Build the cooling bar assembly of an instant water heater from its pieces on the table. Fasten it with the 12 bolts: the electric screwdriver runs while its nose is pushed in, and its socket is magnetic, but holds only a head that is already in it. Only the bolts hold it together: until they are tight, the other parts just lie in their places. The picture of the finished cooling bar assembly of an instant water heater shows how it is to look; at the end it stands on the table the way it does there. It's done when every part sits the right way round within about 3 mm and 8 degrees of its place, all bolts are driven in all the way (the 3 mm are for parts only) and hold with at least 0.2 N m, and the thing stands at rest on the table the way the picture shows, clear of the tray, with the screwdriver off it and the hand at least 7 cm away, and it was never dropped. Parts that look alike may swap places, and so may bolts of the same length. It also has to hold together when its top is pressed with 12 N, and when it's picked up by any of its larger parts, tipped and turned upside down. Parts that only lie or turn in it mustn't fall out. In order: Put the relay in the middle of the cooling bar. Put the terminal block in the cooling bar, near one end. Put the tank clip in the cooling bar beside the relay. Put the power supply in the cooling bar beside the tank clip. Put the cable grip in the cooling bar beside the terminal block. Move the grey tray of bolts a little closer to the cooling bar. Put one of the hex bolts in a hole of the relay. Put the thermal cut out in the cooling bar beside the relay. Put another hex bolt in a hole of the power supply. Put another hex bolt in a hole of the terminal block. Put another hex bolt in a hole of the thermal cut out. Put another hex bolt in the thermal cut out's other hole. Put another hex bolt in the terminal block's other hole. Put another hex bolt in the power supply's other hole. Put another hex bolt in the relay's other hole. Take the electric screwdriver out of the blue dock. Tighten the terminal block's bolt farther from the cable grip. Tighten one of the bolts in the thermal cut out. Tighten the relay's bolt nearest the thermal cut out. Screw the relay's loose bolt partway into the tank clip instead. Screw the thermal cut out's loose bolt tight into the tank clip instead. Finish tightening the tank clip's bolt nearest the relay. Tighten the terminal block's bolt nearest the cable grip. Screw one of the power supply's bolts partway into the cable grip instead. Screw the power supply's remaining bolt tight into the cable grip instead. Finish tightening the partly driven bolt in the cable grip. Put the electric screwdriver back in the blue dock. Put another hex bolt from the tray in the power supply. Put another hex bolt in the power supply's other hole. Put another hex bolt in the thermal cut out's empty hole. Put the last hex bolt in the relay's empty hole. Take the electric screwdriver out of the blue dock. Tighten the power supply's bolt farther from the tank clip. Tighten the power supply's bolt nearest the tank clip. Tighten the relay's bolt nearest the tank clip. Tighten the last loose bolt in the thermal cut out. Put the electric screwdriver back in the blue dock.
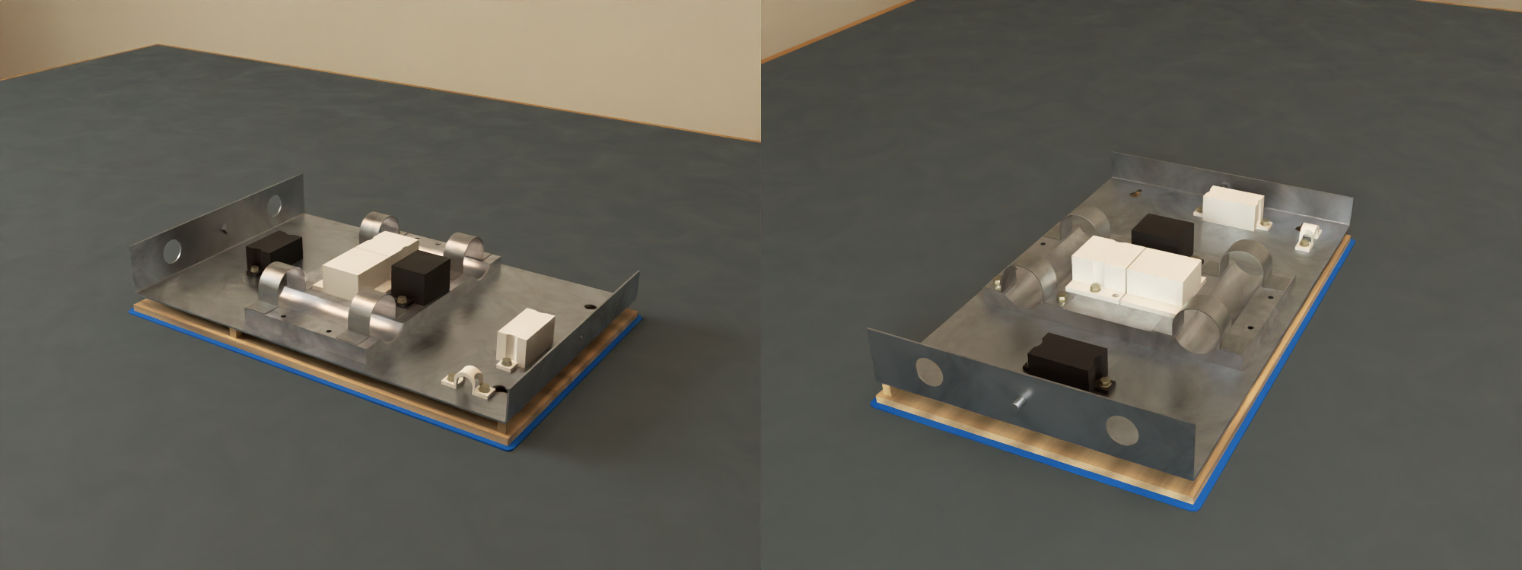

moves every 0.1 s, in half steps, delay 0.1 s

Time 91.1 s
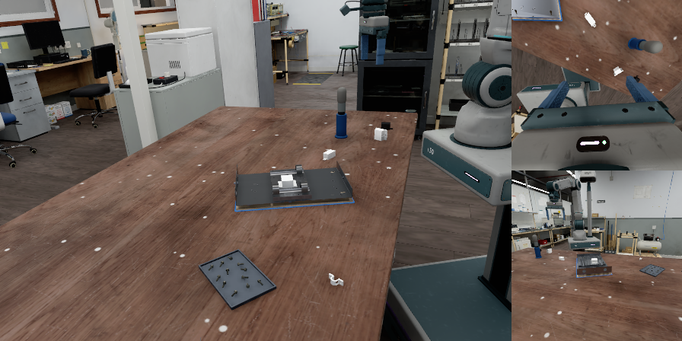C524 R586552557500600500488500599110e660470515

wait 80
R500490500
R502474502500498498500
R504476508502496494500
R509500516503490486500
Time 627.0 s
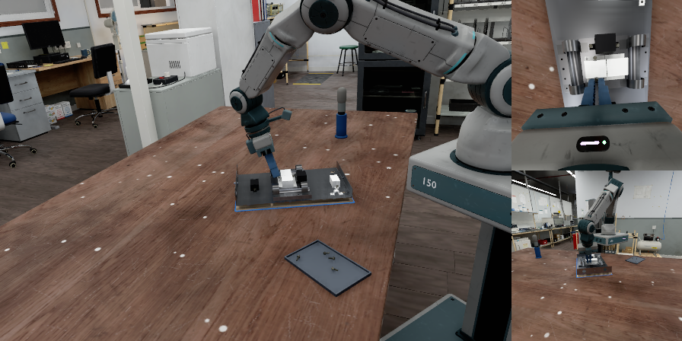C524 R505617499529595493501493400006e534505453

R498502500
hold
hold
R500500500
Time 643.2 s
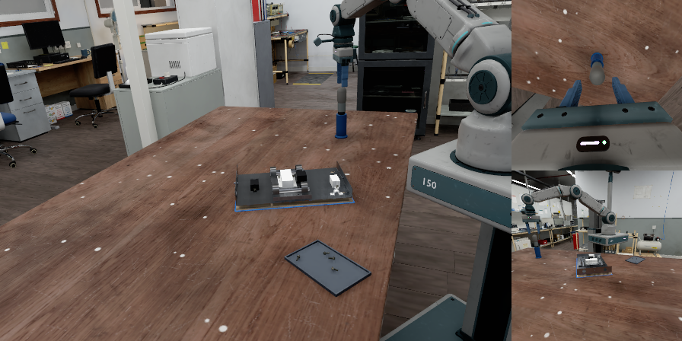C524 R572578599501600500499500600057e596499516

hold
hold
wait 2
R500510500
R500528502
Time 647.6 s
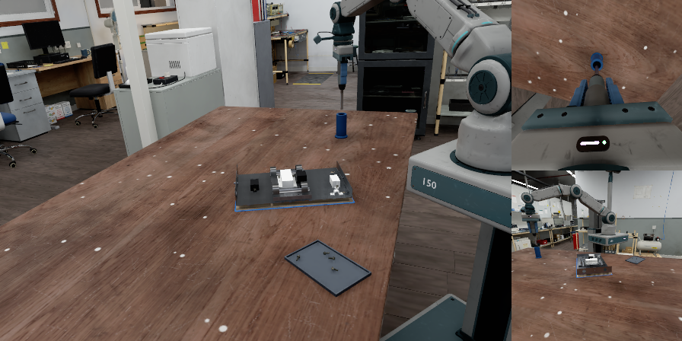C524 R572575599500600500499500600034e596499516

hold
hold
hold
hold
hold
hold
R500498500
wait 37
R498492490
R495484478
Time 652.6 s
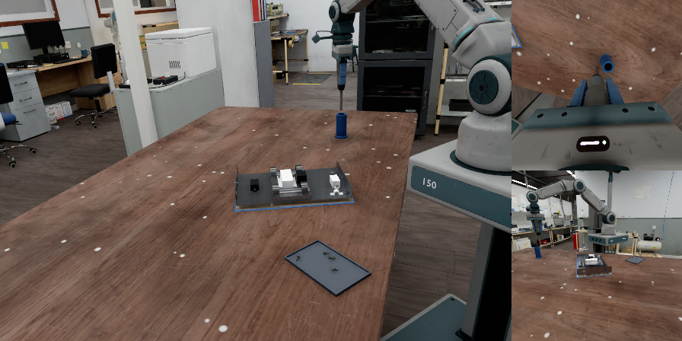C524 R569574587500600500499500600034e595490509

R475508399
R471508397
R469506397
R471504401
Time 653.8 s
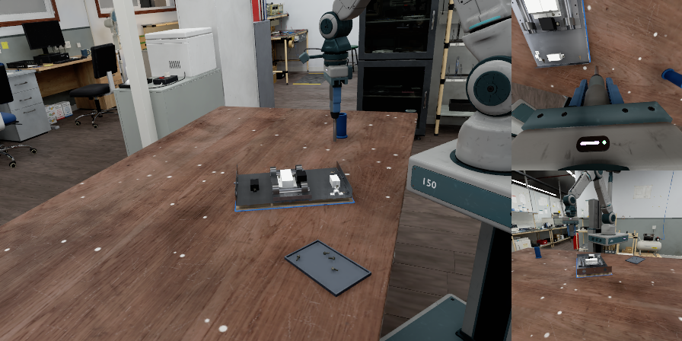C524 R551580524500600500499500600034e593464474

R471510405
R474510411
R479514429
R486520449
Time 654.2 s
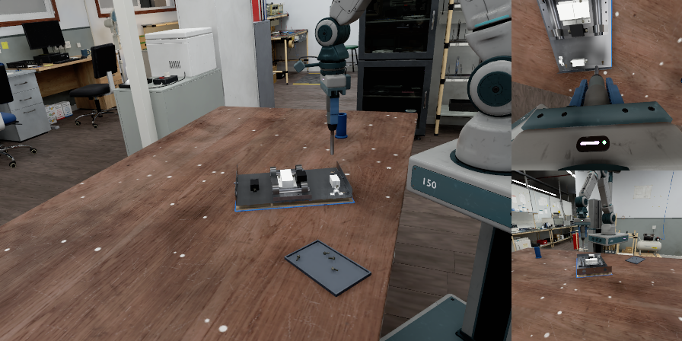C524 R545583504500600500499500600034e592461465

R492526468
R495528482
R498526490
R500522494
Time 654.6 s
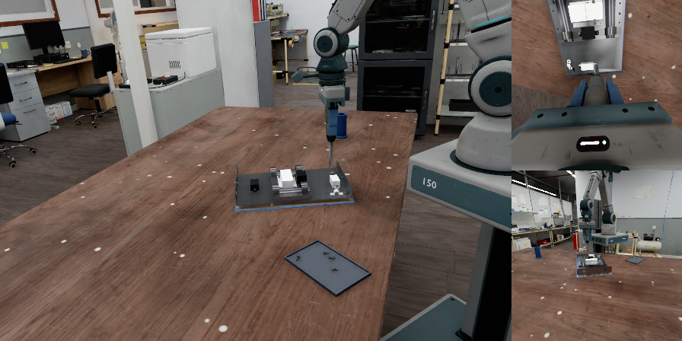C524 R544588498500600500499500600034e589462464

R500514498
hold
hold
hold
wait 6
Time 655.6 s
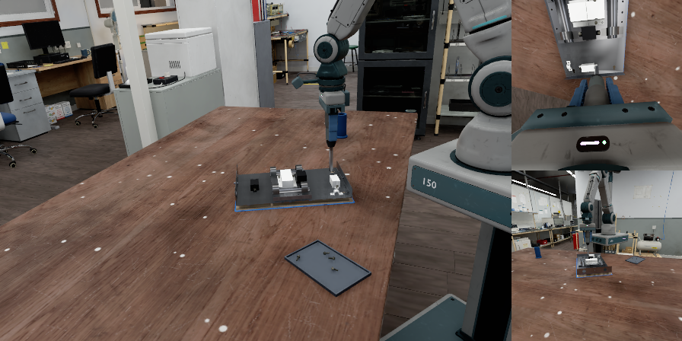C524 R544591497500600500499500600034e587463466

hold
R502500504496500500500
R502500508492500502500
R504500510490500502500
R504500510492500502500
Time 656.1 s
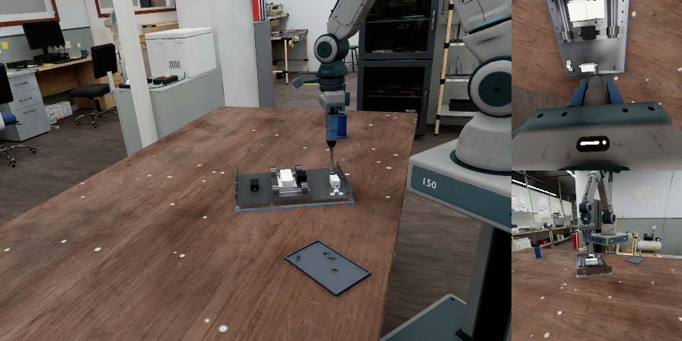C524 R544591499499600496499504600034e587463467

R502500508492500502500
R502500508492500502500
R502502508492500500500
R502502508492500500500
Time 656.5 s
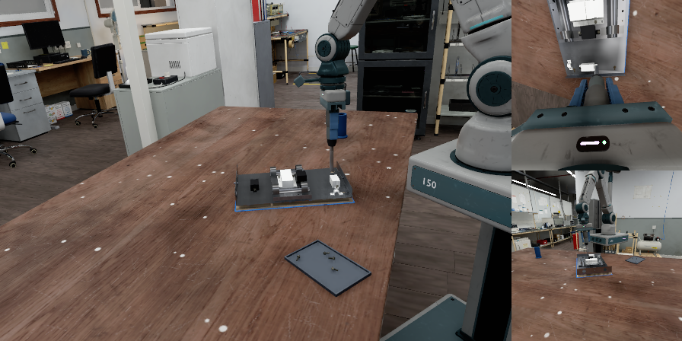C524 R545592500498600490499510600034e588464471

R502502508492500502500
R504502508492500502500e511508525
R504502508490500502500
R504502510490500502500
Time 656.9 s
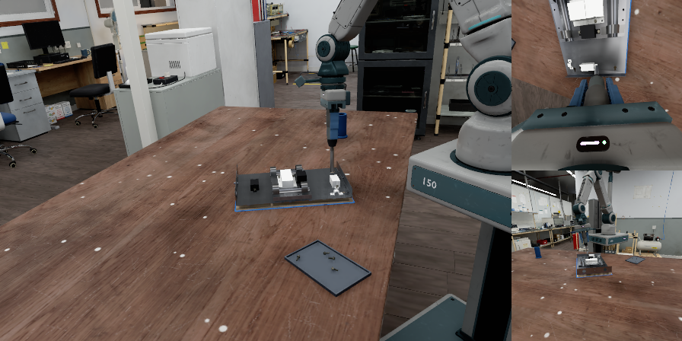C524 R545593502497599484499516599034e589466476

R504502508492500502500
R502504506494500500500
R502506504494500500500
R502508504494500500500
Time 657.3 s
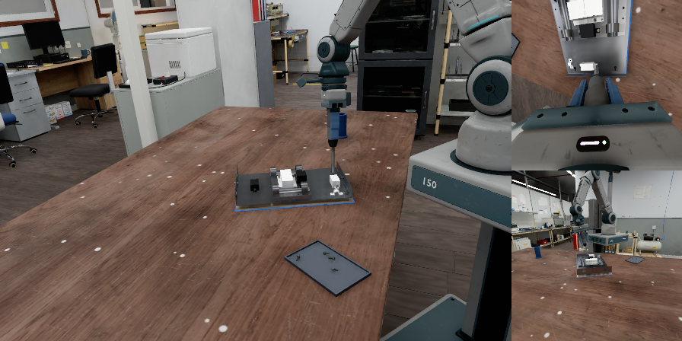C524 R546594504496598478498521598034e590468480

R502508504
R500508500498500500500
R500510498
R500508496
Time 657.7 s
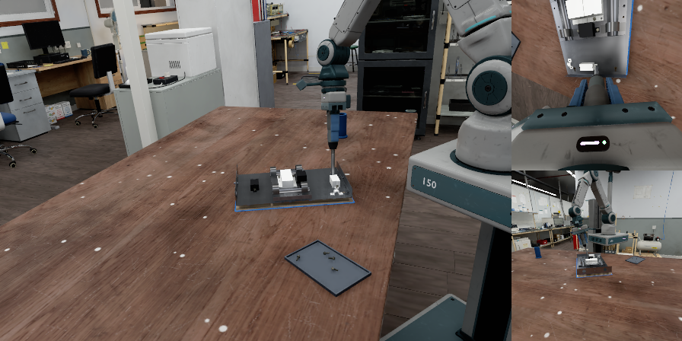C524 R546596504496597476498524597034e590469483

R500508496
R498508496
R500510498
hold
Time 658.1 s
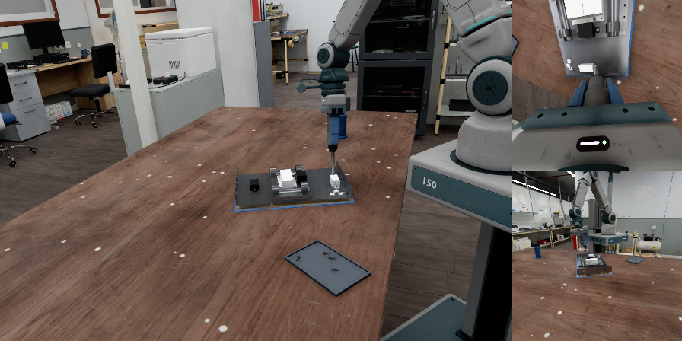C524 R546598504496597476498524597034e589470484

R500506498
hold
hold
R500504496502500500500
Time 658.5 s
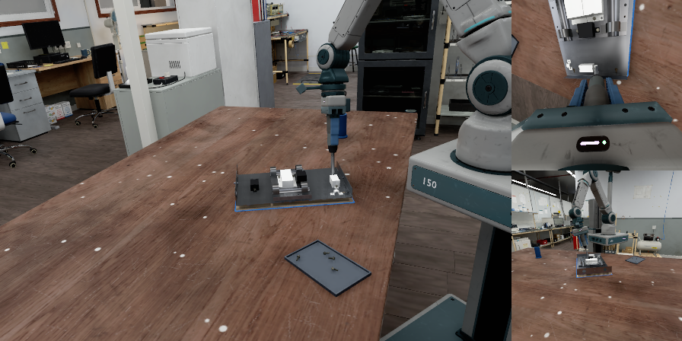C524 R546598504496597476498524597034e589471484

R500502492506500500500
R500500490510500498500
R498500490510500498500
R498502490508500498500
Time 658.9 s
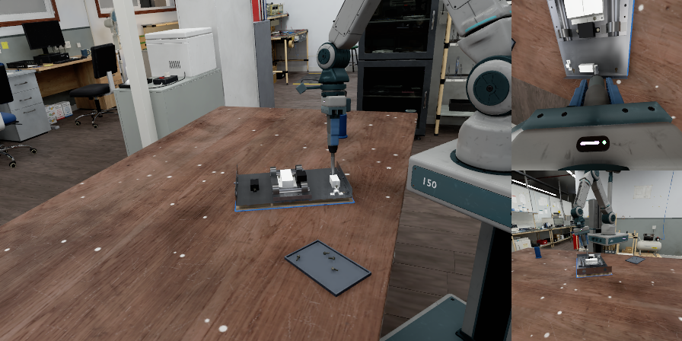C524 R546597502497598481499519598034e588469482

R498502490508500498500
R497500488510500498500
R497500488510500500500
R500500490510500500500
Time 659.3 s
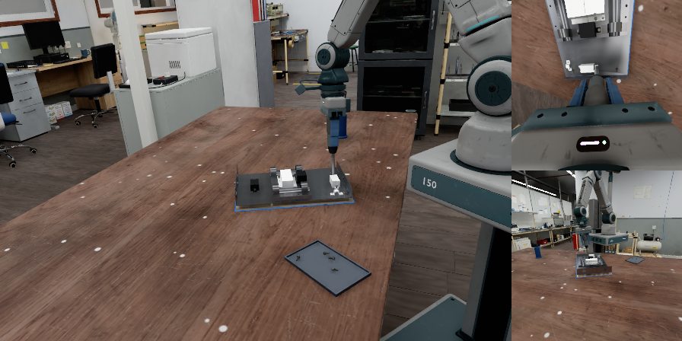C524 R545597500498599487499513599034e587468477

R498502492510500500500
R498502492510500498500
R498500492510500498500
R498500490510500500500
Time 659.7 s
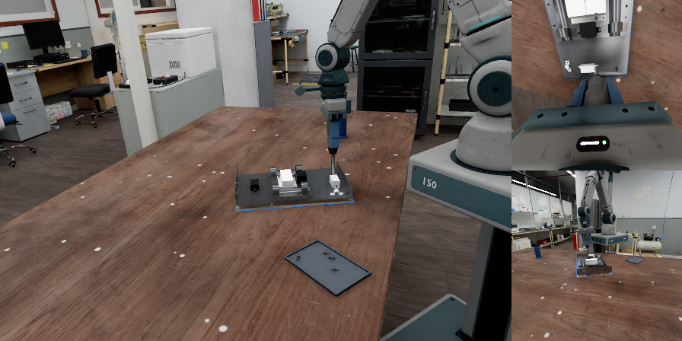C524 R545597498500600494499506600034e585466473

R498500490510500500500
hold
R498500498502500500500
hold
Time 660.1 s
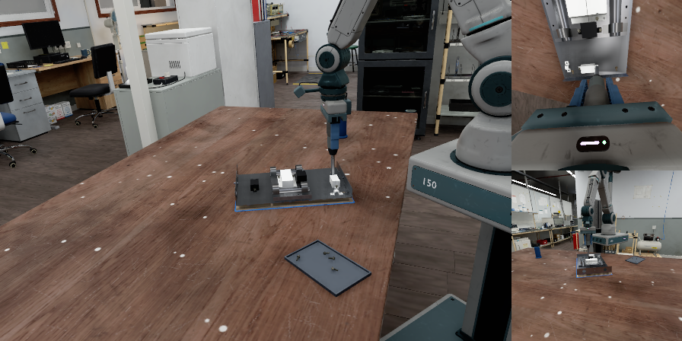C524 R545597497501600500499500600034e584465468

hold
hold
hold
hold
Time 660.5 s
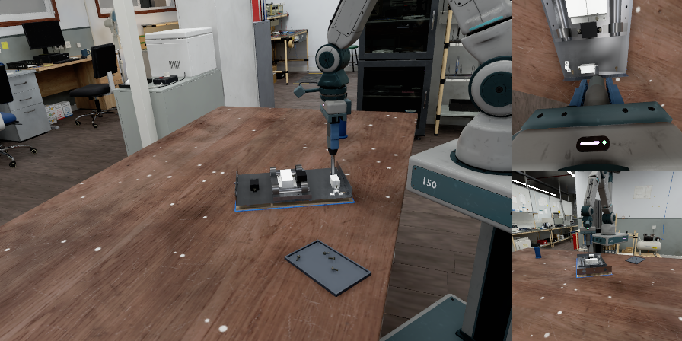C524 R545597497501600500499500600034e584465468

R500504500
R500506498
R500508498
R500508500
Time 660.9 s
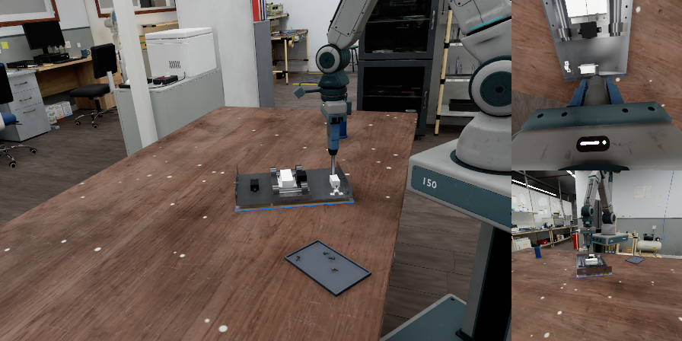C524 R545597497500600500499500600034e583465468

hold
hold
hold
hold
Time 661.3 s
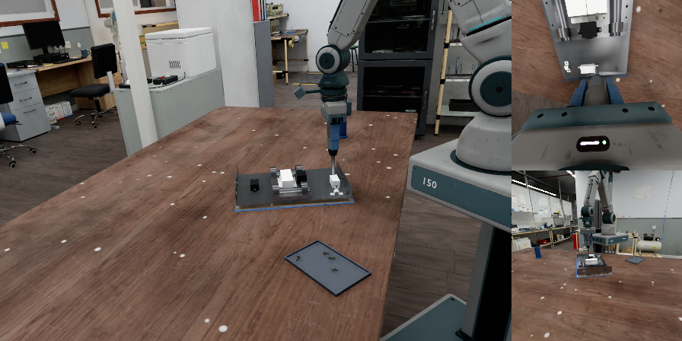C524 R545597497500600500499500600034e583465469

R500506500
hold
hold
R500506500
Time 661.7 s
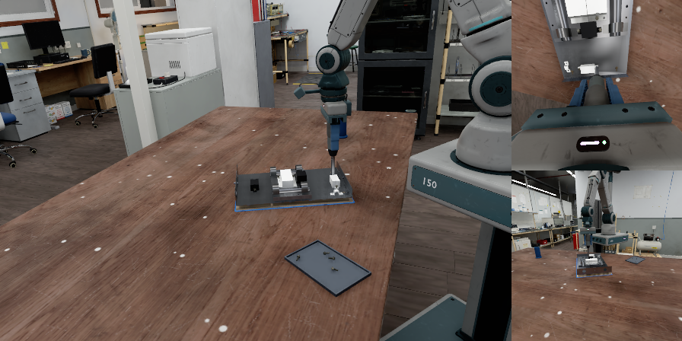C524 R545598497500600500499500600034e583465469

hold
R500506500
hold
hold
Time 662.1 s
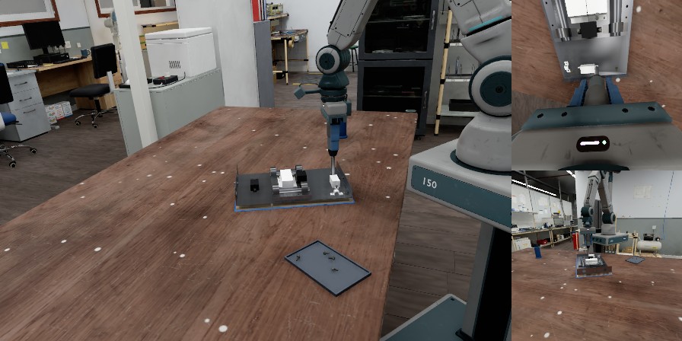C524 R545598497500600500499500600034e583465469

hold
R500506500
hold
hold
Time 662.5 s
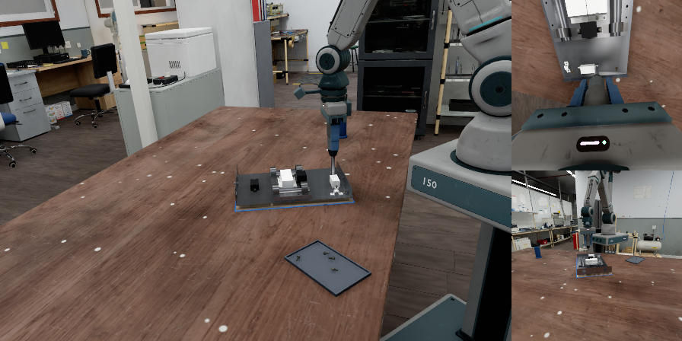C524 R545598497500600500499500600034e583465469

R500506500
hold
hold
R500506500
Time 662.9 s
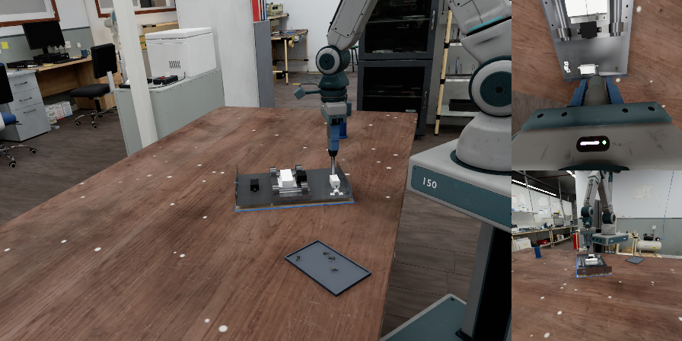C524 R545598497500600500499500600034e583465469

hold
hold
hold
R500506500
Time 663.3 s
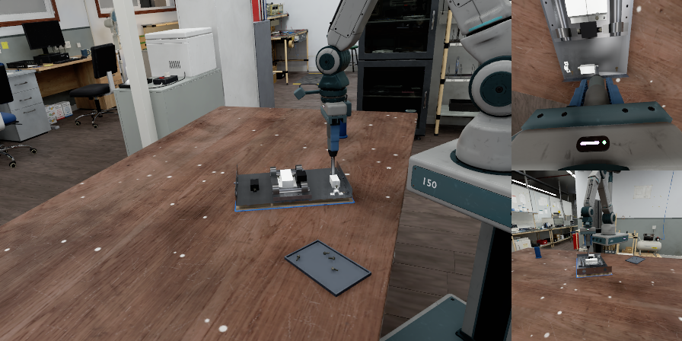C524 R545598497500600500499500600034e583465469

hold
hold
R498506500
hold
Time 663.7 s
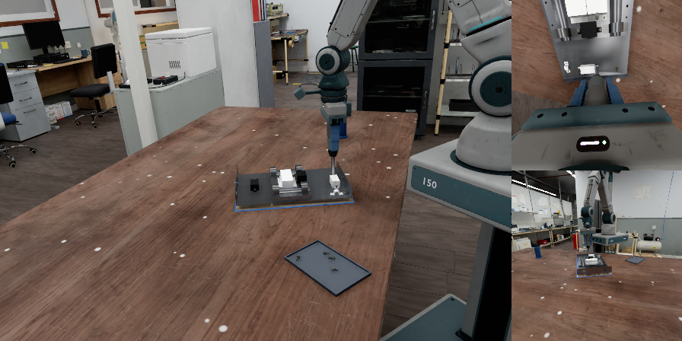C524 R545598497500600500499500600034e583465469

R500506500
R500506500
hold
hold
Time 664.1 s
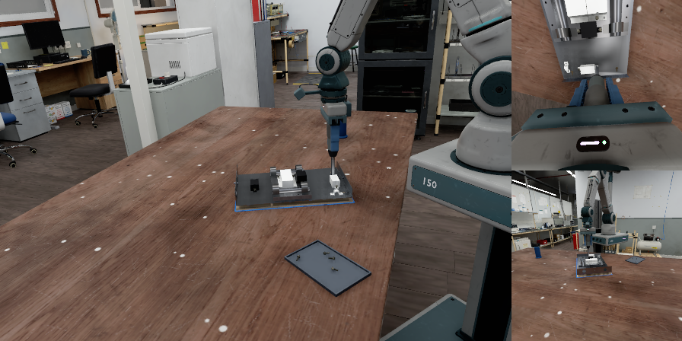C524 R545598497500600500499500600034e583466469

hold
R500506500
hold
hold
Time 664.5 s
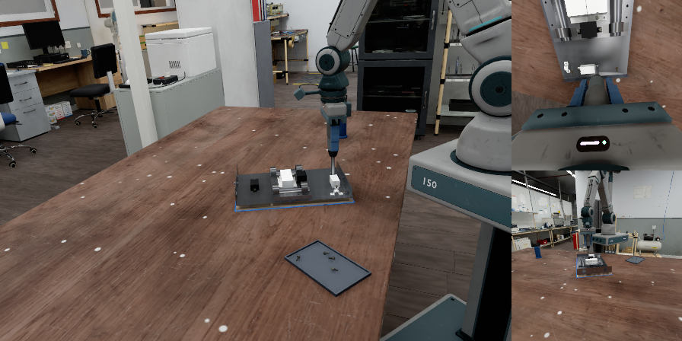C524 R545598497500600500499500600034e583466469

hold
hold
hold
R500506500
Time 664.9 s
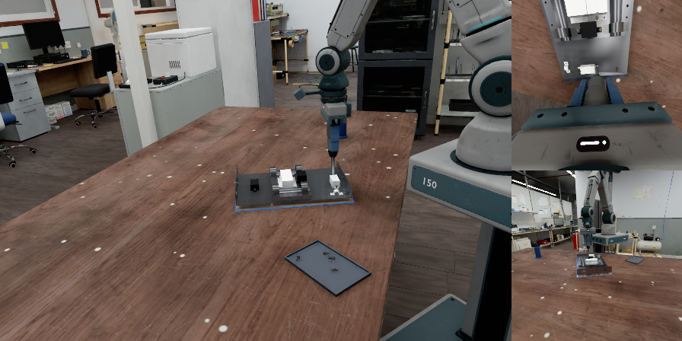C524 R545598497500600500499500600034e583466469

hold
hold
hold
hold
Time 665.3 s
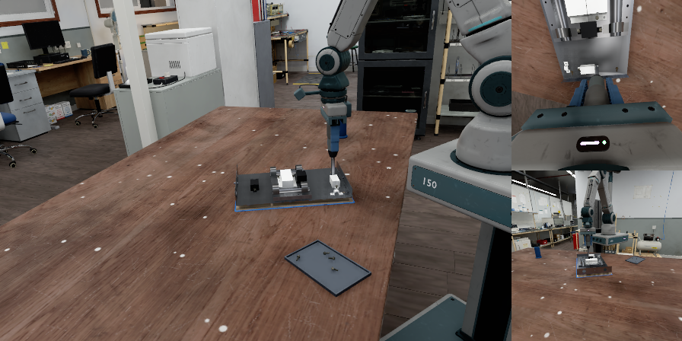C524 R545599497500600500499500600034e583466469

hold
hold
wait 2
R498494500
R498480500
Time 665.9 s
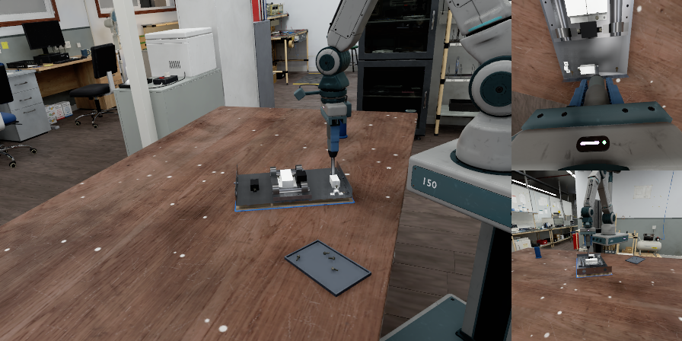C524 R545598497500600500499500600034e583466469

R498464500
R500450502
R486450505
R462456508
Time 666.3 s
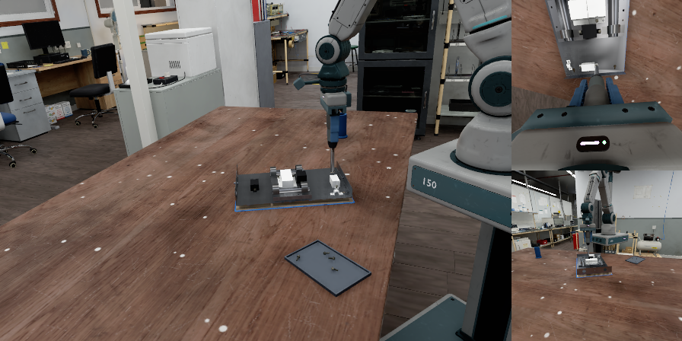C524 R544590497500600500499500600034e587463466

R436472511
R418488512
R418500512
R430502511
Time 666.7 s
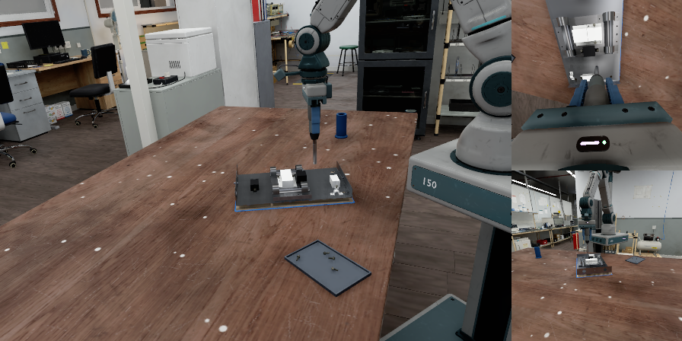C524 R530586499501600500499500600034e583464466

R454504508
R472508503
R488508501
hold
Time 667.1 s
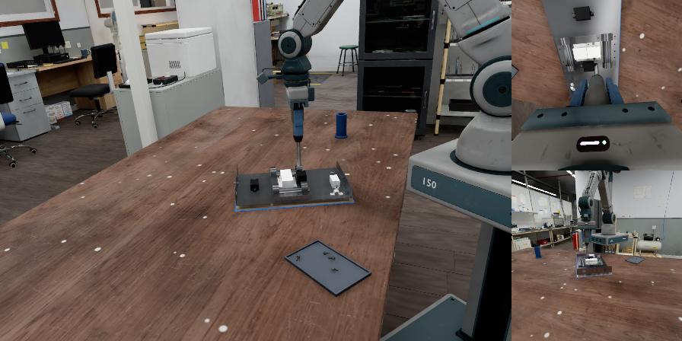C524 R521587501500600500499500600034e576468468

hold
hold
R500498500
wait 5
R502500502498500502500
R506502504496500502500
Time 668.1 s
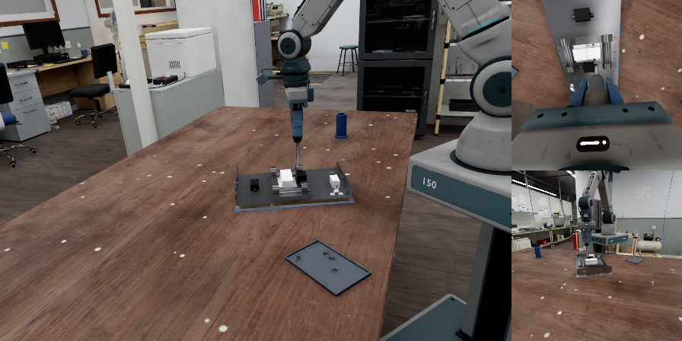C524 R521587501500600500499500600034e576468468

R508504506494500502500
R506504506494500504500
R506504506494500504500
R506504506494500504500
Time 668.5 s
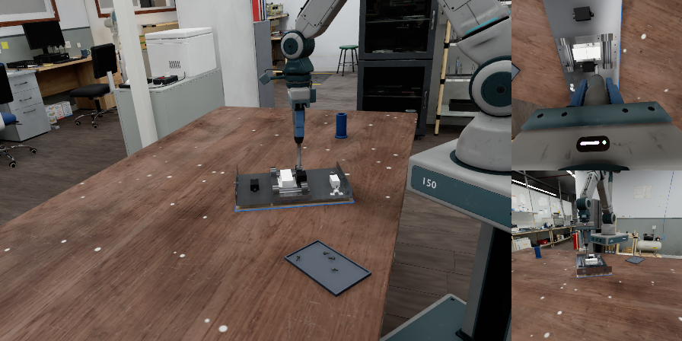C524 R522589502497600496499504600034e577469471

R506506504494500502500
R506506504494500502500
R504506504
R502508502
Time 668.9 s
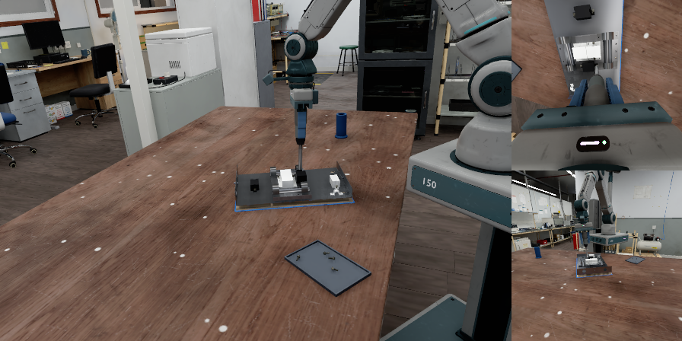C524 R524590503496600492499508600034e578469474

R498510498
R498510496
R500510498
R502510498
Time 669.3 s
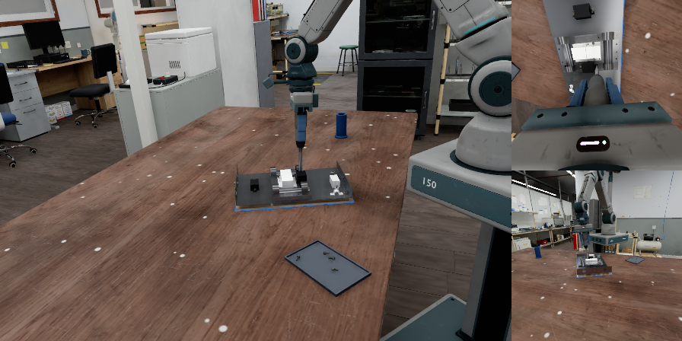C524 R523592503496600492499508600034e578470475

R500510500
R500508500
R500510498
R498510498
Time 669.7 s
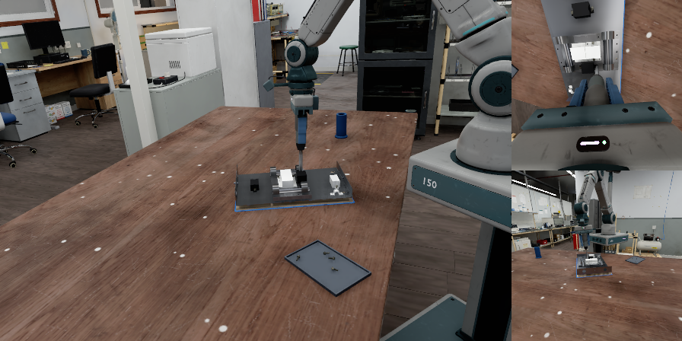C524 R524594503496600492499508600034e577471476

hold
hold
hold
R500502498502500500500
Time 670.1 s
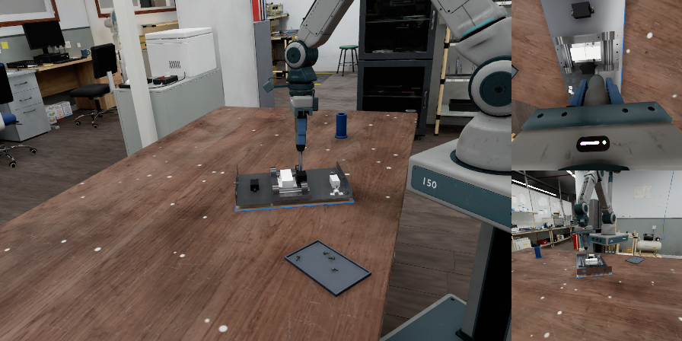C524 R523595503496600492499508600034e576472476

R498500494506500498500
R496500492508500496500
R496500494508500496500
R496500494506500496500
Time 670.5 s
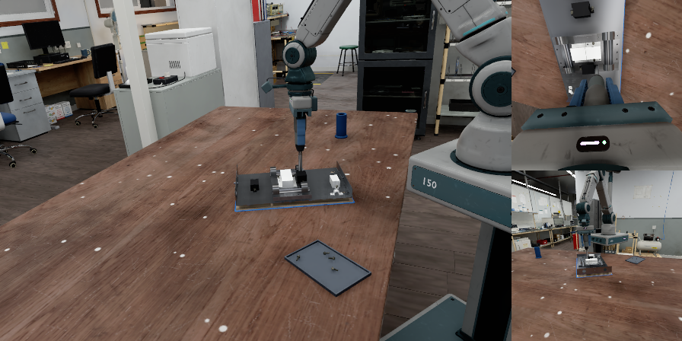C524 R523594502498600496499504600034e575471473

R496500492506500498500
R496498494506500498500
hold
hold
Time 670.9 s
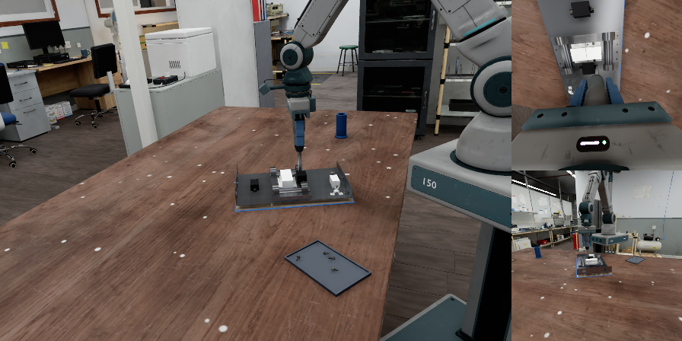C524 R522594500500600500499500600034e573471470

hold
hold
hold
R500500498
R500502498
